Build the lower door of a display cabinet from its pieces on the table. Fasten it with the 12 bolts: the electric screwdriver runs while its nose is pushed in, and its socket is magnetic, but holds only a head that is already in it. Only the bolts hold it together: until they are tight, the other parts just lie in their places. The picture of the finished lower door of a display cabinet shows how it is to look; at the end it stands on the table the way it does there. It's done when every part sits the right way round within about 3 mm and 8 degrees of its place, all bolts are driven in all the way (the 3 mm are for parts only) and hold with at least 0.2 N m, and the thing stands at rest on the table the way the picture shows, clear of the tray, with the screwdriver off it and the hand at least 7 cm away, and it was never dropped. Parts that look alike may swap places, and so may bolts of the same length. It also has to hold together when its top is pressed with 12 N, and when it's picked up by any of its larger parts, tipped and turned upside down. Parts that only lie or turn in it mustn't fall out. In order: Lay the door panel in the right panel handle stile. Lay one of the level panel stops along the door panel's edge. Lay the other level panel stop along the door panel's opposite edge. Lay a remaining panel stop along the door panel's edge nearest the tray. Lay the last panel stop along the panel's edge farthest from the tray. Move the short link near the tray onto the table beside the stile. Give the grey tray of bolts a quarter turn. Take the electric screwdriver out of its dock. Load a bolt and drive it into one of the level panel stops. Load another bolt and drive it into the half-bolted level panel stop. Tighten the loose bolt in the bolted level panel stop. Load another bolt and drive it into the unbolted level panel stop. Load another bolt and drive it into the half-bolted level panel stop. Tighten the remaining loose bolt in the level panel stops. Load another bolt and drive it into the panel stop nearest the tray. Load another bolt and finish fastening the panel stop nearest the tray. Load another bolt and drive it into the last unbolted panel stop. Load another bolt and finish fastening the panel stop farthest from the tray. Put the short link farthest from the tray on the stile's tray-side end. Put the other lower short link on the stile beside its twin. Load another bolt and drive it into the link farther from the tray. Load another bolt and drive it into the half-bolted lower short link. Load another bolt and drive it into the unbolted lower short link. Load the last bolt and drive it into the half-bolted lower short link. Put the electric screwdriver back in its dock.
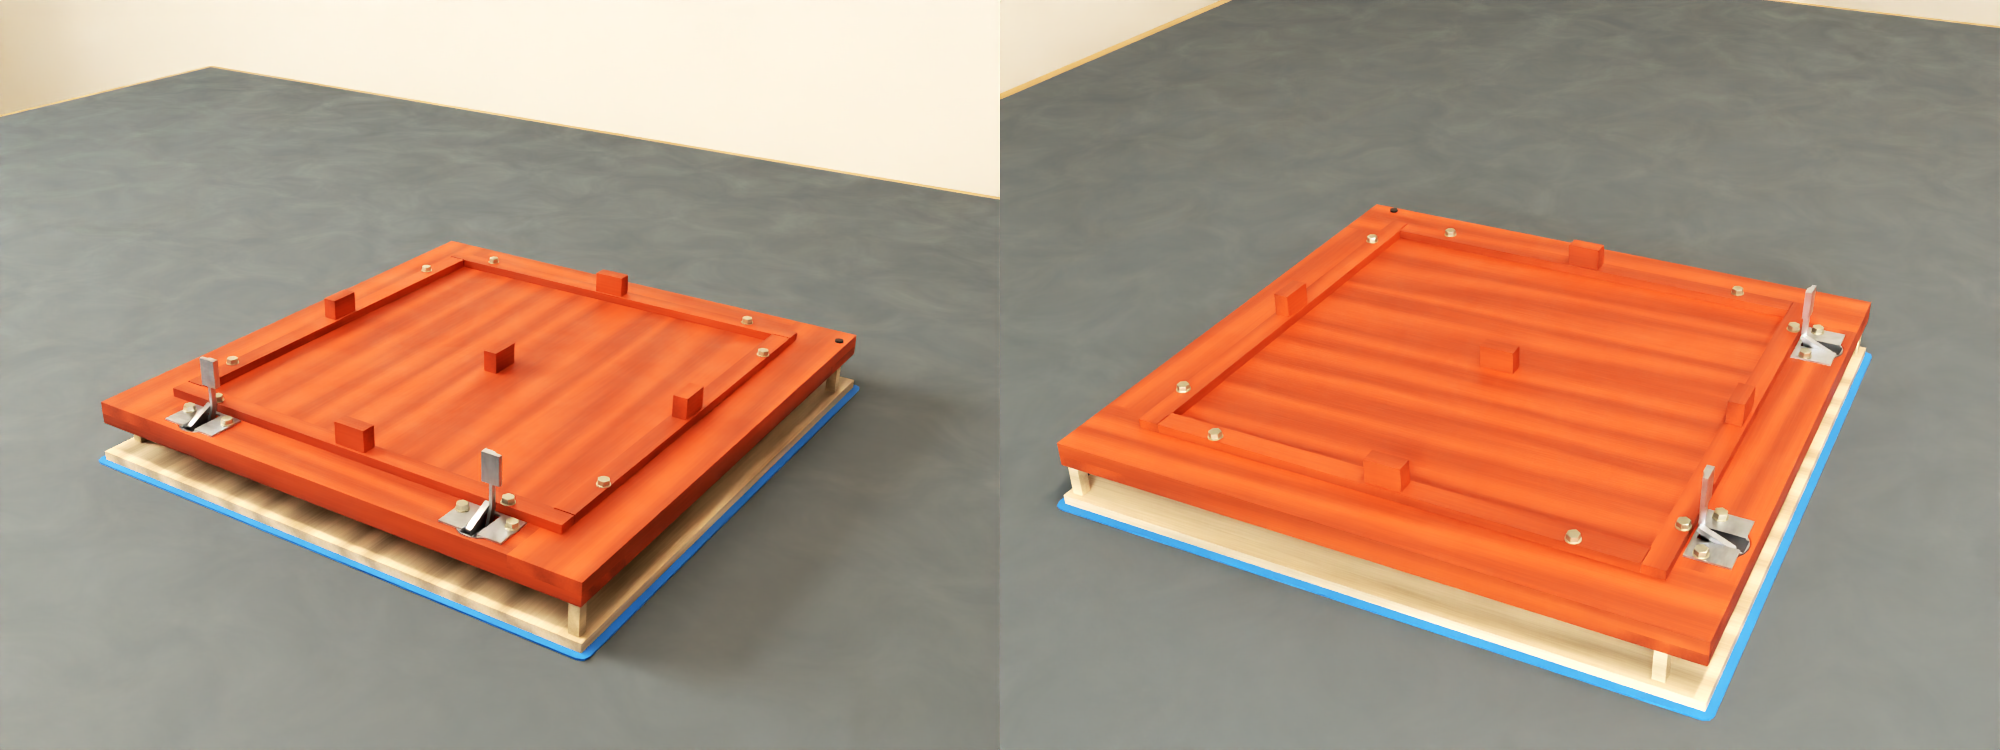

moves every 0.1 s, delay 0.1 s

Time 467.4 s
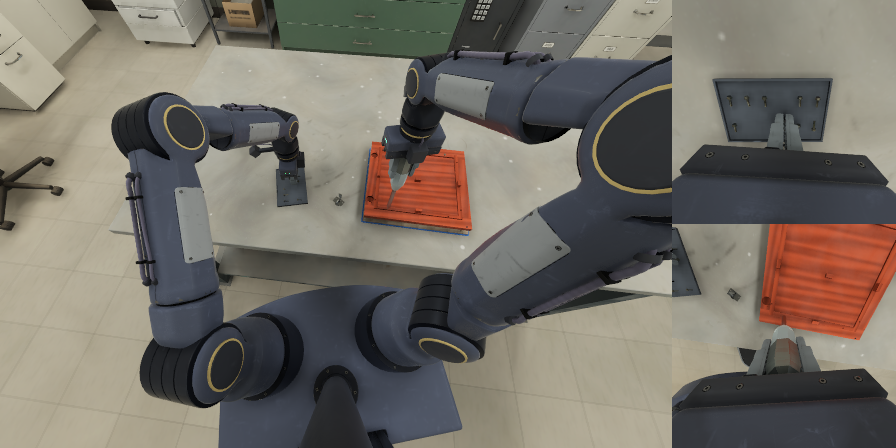C563 R540622344500600500599500514034e556528276 L466672375499600500495500600001e439567317

R498498497
R500499496
R501499497
R502498498
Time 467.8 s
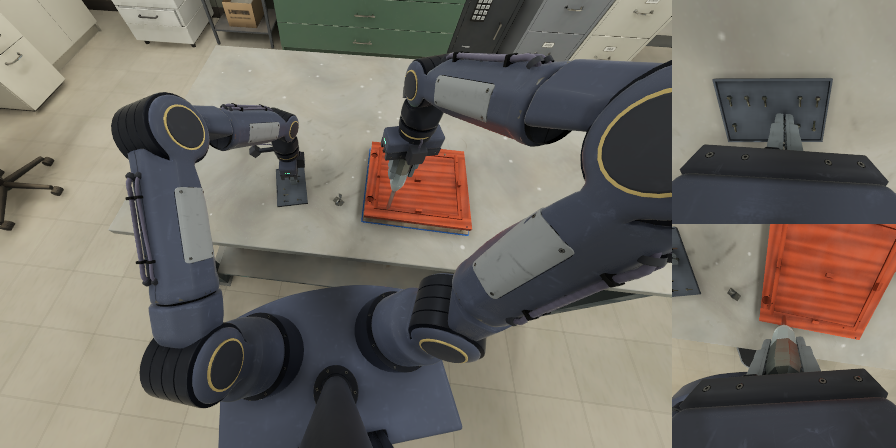C563 R539623343501600501599499514034e557528275 L466672375499600500495500600001e439567317

R502498500
R501498501
R499499501
R497499500
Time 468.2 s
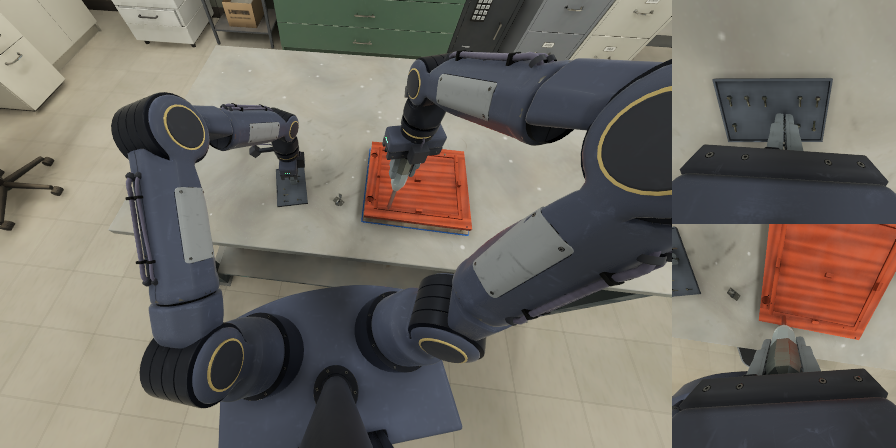C563 R540623344500600500599500514034e557528276 L466672375499600500495500600001e439567317

R497498499
R498498497
R500499498e497500499
R501500499
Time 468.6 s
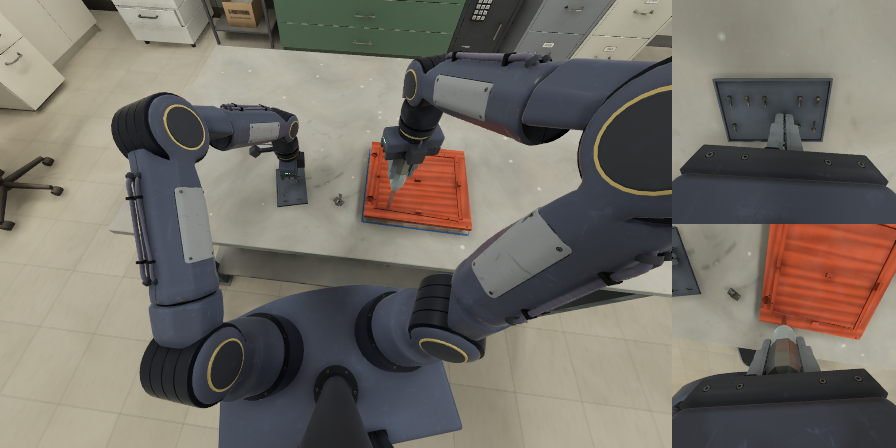C563 R539623344501600501599499514034e556528276 L466672375499600500495500600001e439567317

hold
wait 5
R500499499
R500500499
R499501499
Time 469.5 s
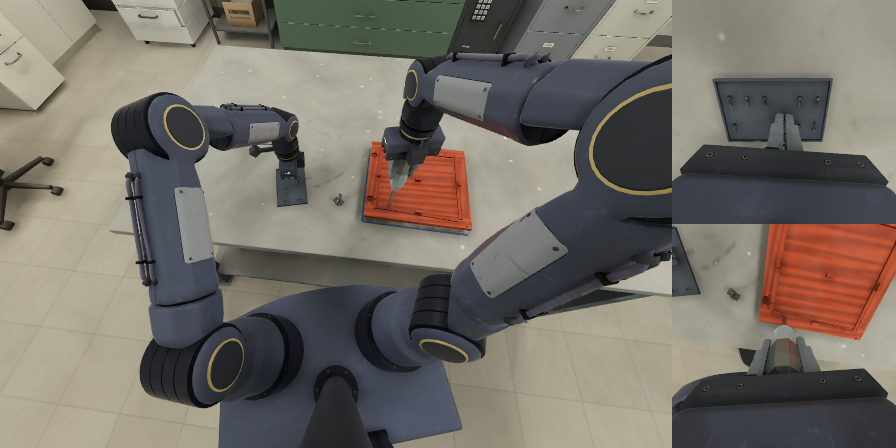C563 R540623344500600500599499514034e555528276 L466672375499600500495500600001e439567317

R498501499
R499500500
R501499500
R502499499
